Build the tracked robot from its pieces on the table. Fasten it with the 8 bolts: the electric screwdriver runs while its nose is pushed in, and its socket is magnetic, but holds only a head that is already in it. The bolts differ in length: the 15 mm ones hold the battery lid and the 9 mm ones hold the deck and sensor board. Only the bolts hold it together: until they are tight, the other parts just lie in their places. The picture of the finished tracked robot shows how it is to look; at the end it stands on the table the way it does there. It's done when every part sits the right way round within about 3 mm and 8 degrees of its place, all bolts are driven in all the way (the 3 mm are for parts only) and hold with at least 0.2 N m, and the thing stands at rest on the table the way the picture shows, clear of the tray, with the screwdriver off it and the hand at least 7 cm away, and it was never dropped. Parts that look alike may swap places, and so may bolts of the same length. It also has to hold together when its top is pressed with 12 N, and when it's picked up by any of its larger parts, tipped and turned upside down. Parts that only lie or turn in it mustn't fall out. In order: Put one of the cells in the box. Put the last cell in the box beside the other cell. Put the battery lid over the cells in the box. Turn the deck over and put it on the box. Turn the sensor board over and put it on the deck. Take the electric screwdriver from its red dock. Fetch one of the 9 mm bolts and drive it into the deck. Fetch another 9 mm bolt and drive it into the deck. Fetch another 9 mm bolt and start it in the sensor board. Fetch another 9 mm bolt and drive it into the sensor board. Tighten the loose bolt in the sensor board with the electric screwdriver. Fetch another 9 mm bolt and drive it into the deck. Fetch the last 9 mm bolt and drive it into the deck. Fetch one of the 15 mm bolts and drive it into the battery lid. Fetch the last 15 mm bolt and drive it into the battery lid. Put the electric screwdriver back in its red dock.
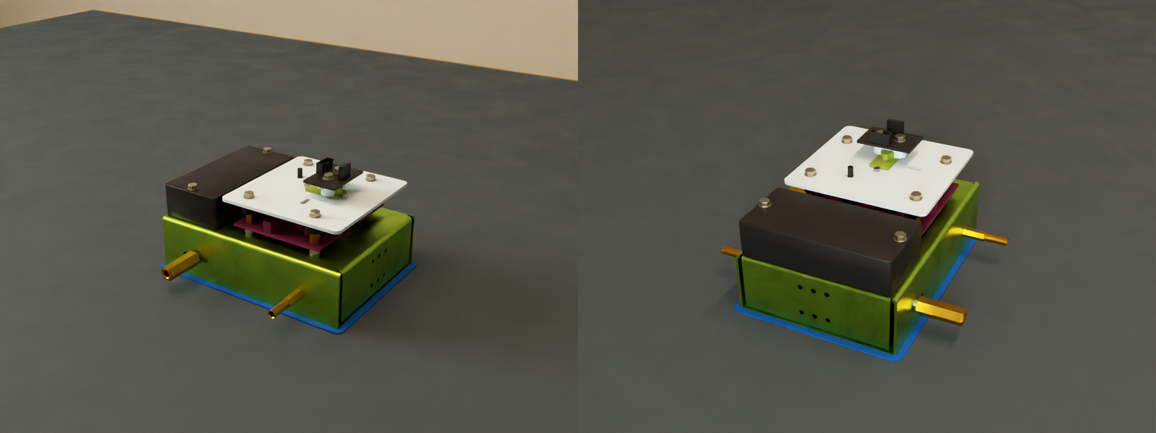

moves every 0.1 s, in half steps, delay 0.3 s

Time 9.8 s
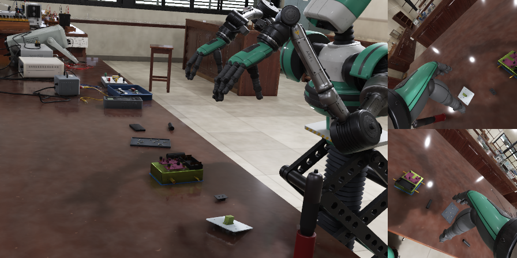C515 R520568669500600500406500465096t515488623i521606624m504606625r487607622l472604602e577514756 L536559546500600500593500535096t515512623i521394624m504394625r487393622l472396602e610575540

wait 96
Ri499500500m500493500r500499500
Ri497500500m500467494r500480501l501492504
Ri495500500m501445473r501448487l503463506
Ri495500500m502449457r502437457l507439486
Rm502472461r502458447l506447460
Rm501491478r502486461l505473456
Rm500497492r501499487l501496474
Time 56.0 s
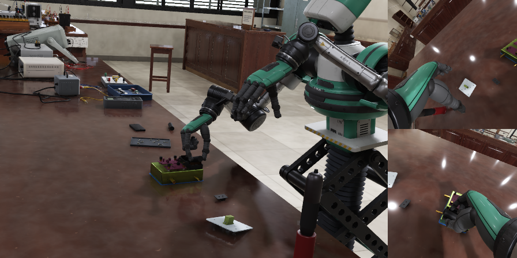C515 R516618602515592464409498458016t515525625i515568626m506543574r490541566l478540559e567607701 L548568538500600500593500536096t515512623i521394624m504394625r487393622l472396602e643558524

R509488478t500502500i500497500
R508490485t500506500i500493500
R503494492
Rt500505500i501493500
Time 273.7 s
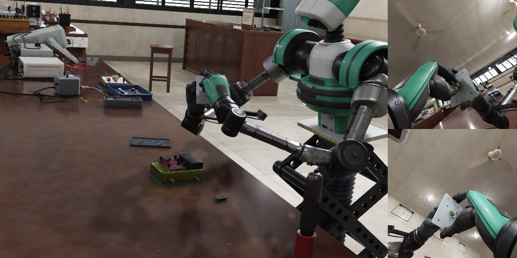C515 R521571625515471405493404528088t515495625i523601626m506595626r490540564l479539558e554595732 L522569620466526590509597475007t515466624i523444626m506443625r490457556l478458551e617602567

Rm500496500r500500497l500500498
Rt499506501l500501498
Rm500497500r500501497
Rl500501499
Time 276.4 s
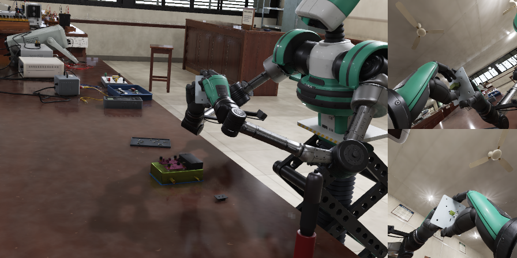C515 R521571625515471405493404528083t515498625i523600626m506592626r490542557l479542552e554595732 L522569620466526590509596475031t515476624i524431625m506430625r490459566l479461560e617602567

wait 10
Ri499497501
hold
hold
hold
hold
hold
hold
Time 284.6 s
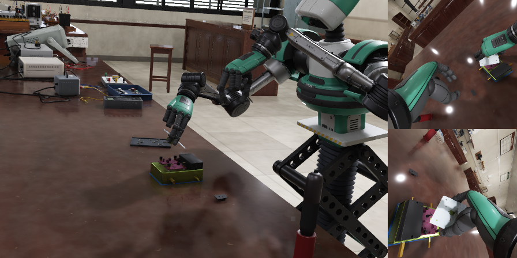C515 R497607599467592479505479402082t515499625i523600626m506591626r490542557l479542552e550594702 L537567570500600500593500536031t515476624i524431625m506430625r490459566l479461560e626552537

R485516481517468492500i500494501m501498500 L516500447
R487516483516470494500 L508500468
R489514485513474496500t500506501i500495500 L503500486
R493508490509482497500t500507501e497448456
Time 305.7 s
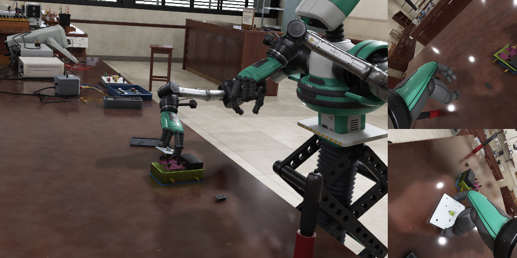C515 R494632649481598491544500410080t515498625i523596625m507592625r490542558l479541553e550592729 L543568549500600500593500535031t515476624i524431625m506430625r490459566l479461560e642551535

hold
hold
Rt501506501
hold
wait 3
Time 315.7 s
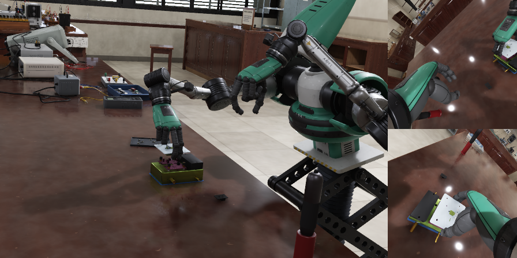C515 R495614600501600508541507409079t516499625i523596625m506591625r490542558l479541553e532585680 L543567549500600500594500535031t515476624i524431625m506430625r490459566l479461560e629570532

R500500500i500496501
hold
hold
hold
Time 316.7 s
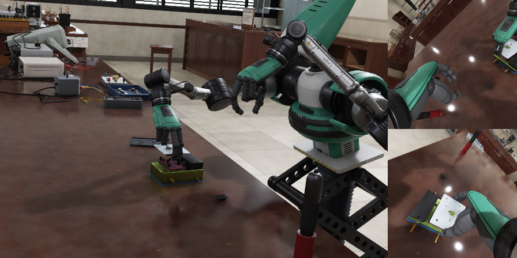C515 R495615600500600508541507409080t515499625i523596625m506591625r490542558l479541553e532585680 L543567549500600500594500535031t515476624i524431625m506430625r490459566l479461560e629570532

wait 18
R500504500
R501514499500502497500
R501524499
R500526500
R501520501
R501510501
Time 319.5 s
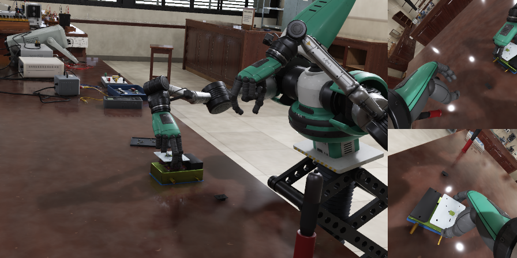C515 R495620599502600508540506409080t515499625i523596625m506591625r490542558l479541553e532588680 L543567549500600500594500535031t515476624i524431625m506430625r490459566l479461560e629570532

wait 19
R500502500499500499500
R500504503500500497500
hold
R500500500
hold
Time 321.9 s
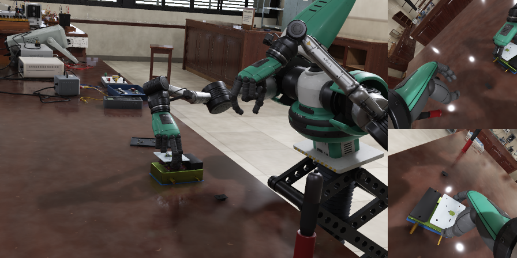C515 R495621599502600507540506409080t515499625i523596625m506591625r490542558l479541553e532588680 L543567549500600500594500535031t515476624i524431625m506430625r490459566l479461560e629570532

R503500500
R501500501
R499500501
R497500500
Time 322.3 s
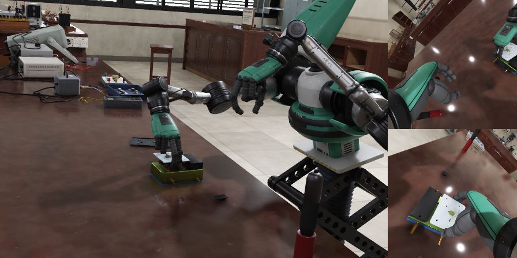C515 R495621600503600508540506409080t515499625i523596626m506591625r490542558l479541553e532588680 L543567549500600500594500535031t515476624i524431625m506430625r490459566l479461560e629570532

R500500497
R501500499
R503500500
R503500503t501506501
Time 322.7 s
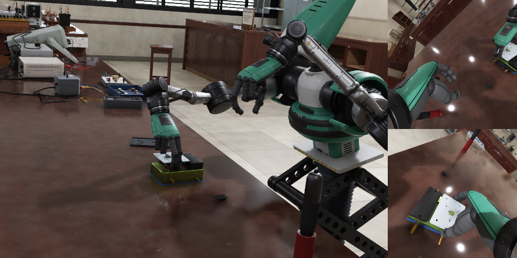C515 R495621600503600508541506409080t515499625i524596626m506591625r490542558l479541553e532588680 L543567549500600500594500535031t515476624i524431625m506430625r490459566l479461560e629570532

R500500503
hold
R497500500
R500500497
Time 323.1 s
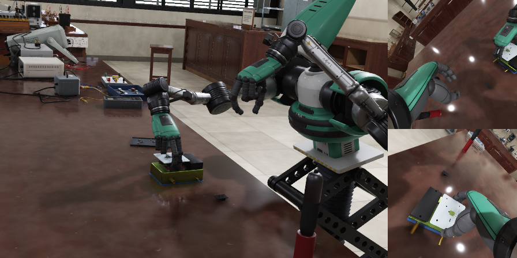C515 R495621600503600508540506409079t516499625i523596626m506591625r490542558l479541553e532588680 L543567549500600500594500535031t515476624i524431625m506430625r490459566l479461560e629570532

R503500497
hold
R501500501
hold
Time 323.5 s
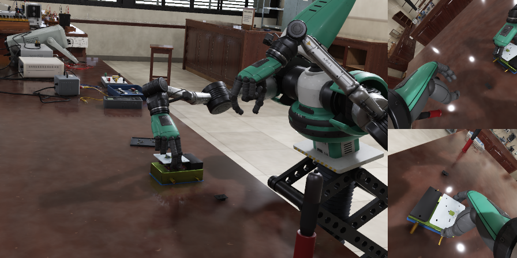C515 R495622600503600508541506409080t516499625i524595626m506591625r490542558l479541553e532588680 L543567549500600500594500535031t515476624i524431625m506430625r490459566l479461560e629570532

hold
R499500501
R499502501
R500502500
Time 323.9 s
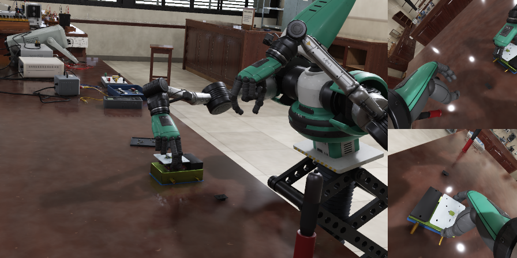C515 R495622600503600508541506409080t516499625i523595626m506591625r490542558l479541553e532588680 L543567549500600500594500535031t515476624i524431625m506430625r490459566l479461560e629570532

R500504500
hold
R500504500
Rt500506500
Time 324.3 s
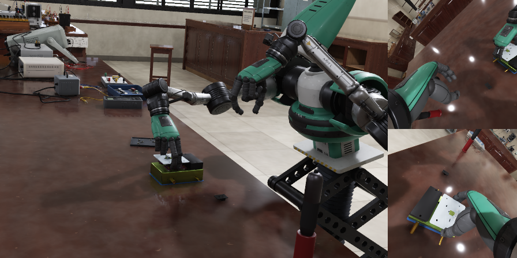C515 R495622600503600508541506409079t516499625i524595626m506591625r490542558l479541553e532588680 L543567549500600500594500535031t515476624i524431625m506430625r490459566l479461560e629570532

hold
hold
hold
hold
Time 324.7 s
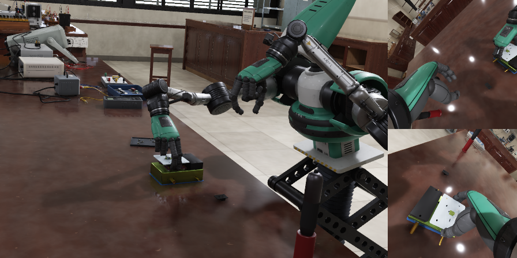C515 R495623600503600507541505409079t516499624i524595626m507591625r490542558l479541553e532588680 L543567550500600500594500535031t515476624i524431625m506430625r490459566l479461560e629570532

hold
hold
hold
hold
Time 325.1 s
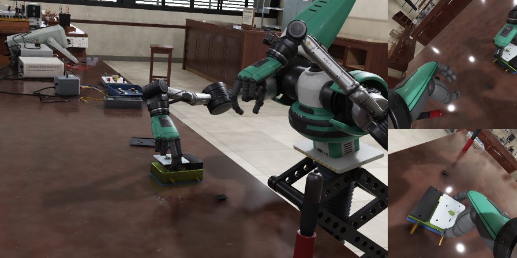C515 R495623600503600507541505409079t515499624i524595626m507591625r490542558l479541553e532588680 L543567550500600500594500535031t515476624i524431625m506430625r490459566l479461560e629570532

hold
hold
hold
hold
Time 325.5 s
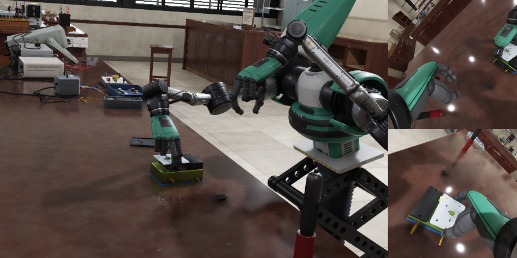C515 R495623600503600507541505409079t515499624i524595626m507591625r490542558l479541553e532588680 L543567550500600500594500535031t515476624i524431625m506430625r490459566l479461560e629570532

hold
hold
hold
hold
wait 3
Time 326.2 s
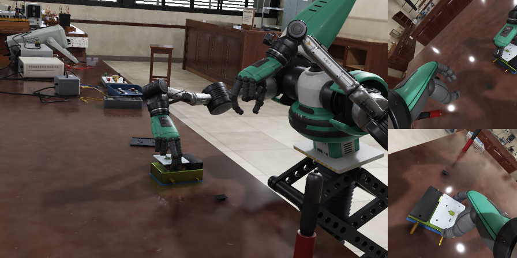C515 R495623600503600507541505409079t516499624i524595626m507591625r490542558l479541553e532588680 L543567550500600500594500535031t515476624i524431625m506430625r490459566l479461560e629570532

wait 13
R501502501501502501500
hold
R500502503499502501500t501506501
hold
R499502501501502501500
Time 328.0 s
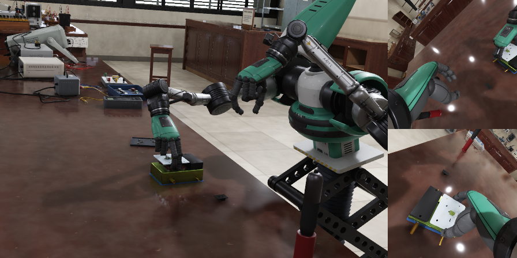C515 R495623600503600507540506408079t515499624i524595626m506591625r490542558l479541553e532589680 L543567549500600500594500535031t515476624i524431625m506430625r490459566l479461560e629570532

hold
R500502500
hold
hold
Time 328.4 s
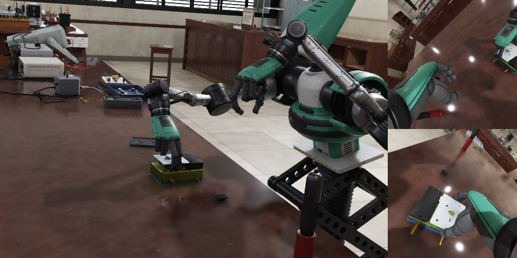C515 R495623600502600507539505408079t516499624i524596626m507591625r490542558l479541553e532590681 L543567549500600500594500535031t515476624i524431625m506430625r490459566l479461560e629570532

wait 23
Rt500504501i500497501
Rt500502500i500499500
Rt500499500i500501500m500501500
Rt500499500
Rt500498500i500502500m500503500
Rt500498500i500502500m500503500
Rt500496500i500503500m500507500r500500501l500500501
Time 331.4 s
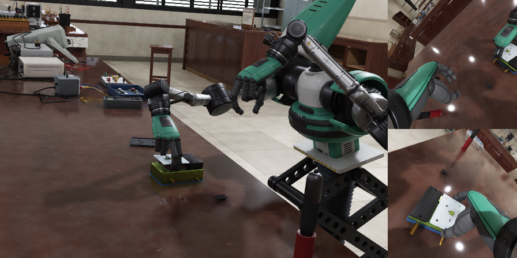C515 R495623600502600507539505408082t515498624i524597625m507592625r490542558l479541553e532590681 L543567549500600500594500535031t515476624i524431625m506430625r490459566l479461560e629570532

Rt500492499i500504500m500514500r500499504l500499503
Ri500505499m500511500r500499504l500499504
Ri500504499m500505500r500499505l500500503
Rr500499503l500500502
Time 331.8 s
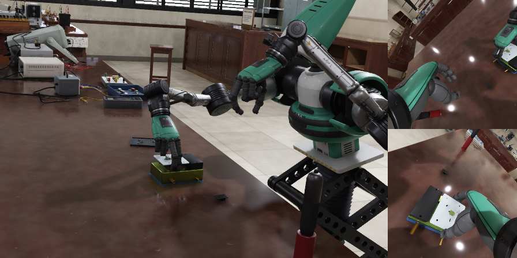C515 R495623600502600507539506408088t515495624i524600625m507596625r490542559l479541553e532590681 L543567549500600500594500535031t515476624i524431625m506430625r490459566l479461560e629570532

Ri500503499r500500502l500500502
Ri500502499r500500502l500498503
Ri500501500
hold
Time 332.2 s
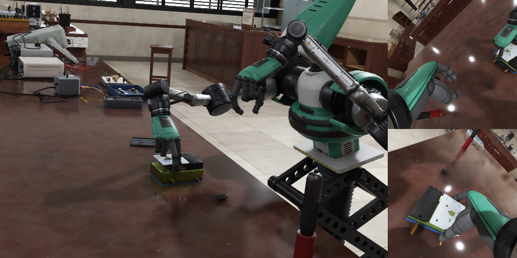C515 R495623600502600507539506408096t515488623i524604625m507606625r490540564l479541557e532590681 L543567549500600500594500535031t515476624i524431625m506430625r490459566l479461560e629570532

hold
hold
hold
hold
hold
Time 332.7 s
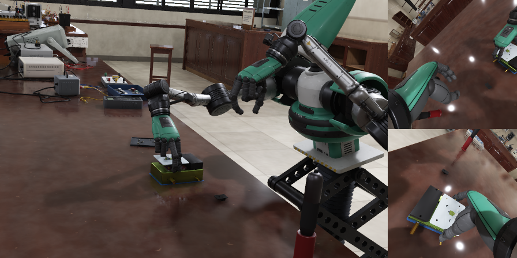C515 R495623600502600507539506408096t515488623i524605624m507606625r490540566l478539560e532590681 L543567549500600500594500535031t515476624i524431625m506430625r490459566l479461560e629570532

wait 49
R500490500 L500506497
R501476501 L499520490500502500500
R500462503 L499536482500504500500
R500454506500502500500 L501552475500506500500
R501452516500508500500e486488524 L503568468500506500500
R500452533499518501500 L501578466500506500500
R498458551499526501500 L500582467500506500500
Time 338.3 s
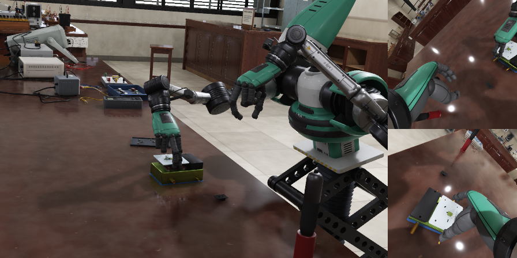C515 R495619600502600507539506408096t515488623i524605624m507606625r490540566l478539560e532588681 L543572547500600500594500534031t515476624i524431625m506430625r490459566l479461560e632571532

R495462562500532500500 L498582469500508500500
R495464568500534500500 L500584467500508500500
R496466569500534500500 L501584463501506501500
R497466571500536500500 L503584462501506501500
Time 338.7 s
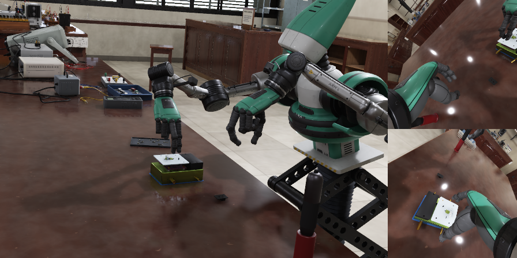C515 R495609606501600506528506404096t515488623i524605624m507606625r490540566l478539560e529588690 L543588540501600500595499530031t515476624i524431625m506430625r490459566l479461560e642573532

R497462571500536500500 L503582465499508501500
R497462571500534500500 L503578468499506501500
R497464568499534501500 L504572469500506500500
R498466565499536501500 L504558472500504500500
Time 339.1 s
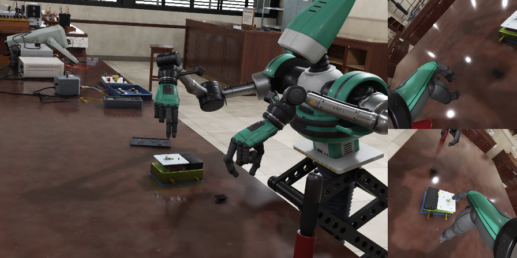C515 R494602621502600505502505400096t515488623i524605624m507606625r490540566l478539560e527592705 L543606533501600501597499524031t515476624i524431625m506430625r490459566l479461560e649573533

R498470565500536500500 L502540479499504501500
R497470568500534500500 L499524487
R497466568500534500500
R497464568500534500500
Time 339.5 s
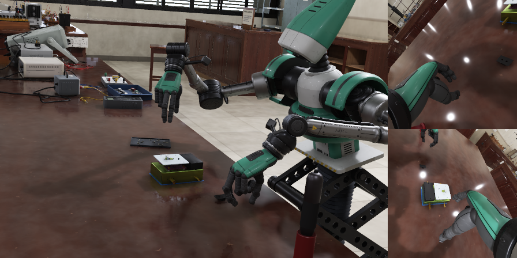C515 R494594635502600503476504403096t515488623i524605624m507606625r490540566l478539560e528592718 L543621526501600500598499520031t515476624i524431625m506430625r490459566l479461560e651574533

R497466568500534500500
R497466568501536501500
R496466566501536501500
R496466566499534501500e514478544
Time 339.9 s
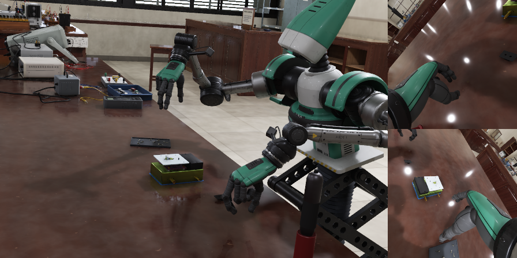C515 R493587650502600502452503413096t515488623i524605624m507606625r490540566l478539560e530591729 L543624525500600500598500519031t515476624i524431625m506430625r490459566l479461560e651574533

R497464568499534501500
R497464568500536500500e517470545
R499466566500536500500e521464549
R499470566501534501500
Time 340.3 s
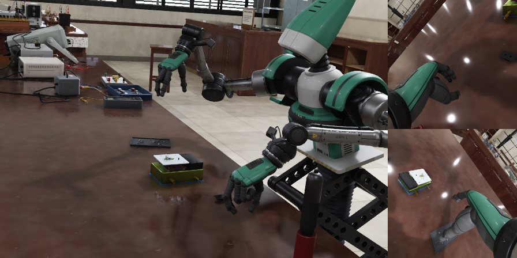C515 R492580664502600501430502428096t515488623i524605624m507606625r490540566l478539560e533588739 L543624524500600500598500519031t515476624i524431625m506430625r490459566l479461560e651574533

R498470565501534501500e524466543
R495472556500530500500e523466539
R498476545499522501500
R500486527500514500500
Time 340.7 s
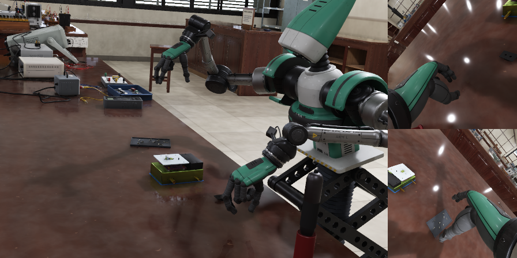C515 R492573678501600500414501449096t515488623i524605624m507606625r490540566l478539560e537581749 L543624525500600500598500519031t515476624i524431625m506430625r490459566l479461560e651574533

R501492510
hold
hold
hold
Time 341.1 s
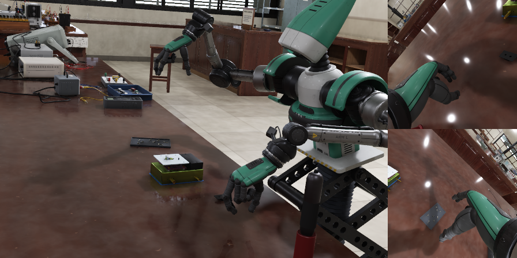C515 R491568688501600500406500465096t515488623i524605624m507606625r490540566l478539560e541576754 L543624525500600500598500519031t515476624i524431625m506430625r490459566l479461560e651574533

R500502500 L501500501
Re505496506 L500502500
R500502500e512488510 L501504499501500499500e499488501
Re518480513 Le499480501
R501502501e522474515 Le497476503
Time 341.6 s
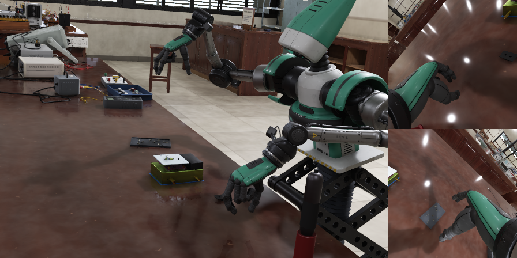C515 R491568688501600500406501465096t515488623i524605624m507606625r490540566l478539560e541576754 L543624525500600500598500519031t515476624i524431625m506430625r490459566l479461560e651574533

Re526470517 Le497476503
Re528466518 Le497472506
Re528464518 Le497472506
R500500500e526464517 Le497472506
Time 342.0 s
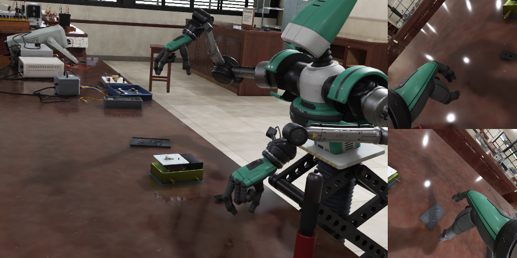C515 R491569688501600500406501465096t515488623i524605624m507606625r490540566l478539560e544572757 L543624524501600500598499519031t515476624i524431625m506430625r490459566l479461560e651570534

Re524464514 Le497474506
Re522468512 L500498500e497474506
R501500501e518472511
Re514478509 L500496500
